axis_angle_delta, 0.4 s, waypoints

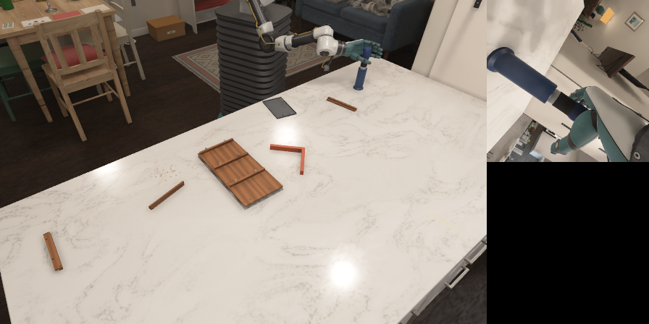R 736 -229 161, 98 -15 -9, 15 99 -6, 90, tips 16 -6 124, 21 99 125, 4 100 125, -12 100 122, -28 100 105. Base. Camera 1008 -1743 832, -40 63 -67, 85 53 -1

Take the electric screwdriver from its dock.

position: 2.0 -0.4 0.0; rotation: 0.11 0.40 0.91 1.0; gripper: 9.0; thumb: 0.0 0.0 0.0; index: 0.0 0.0 0.0; middle: 0.0 0.0 0.0; ring: 0.0 0.0 0.0; little: 0.0 0.0 0.0
base: 0.0 0.0 0.0
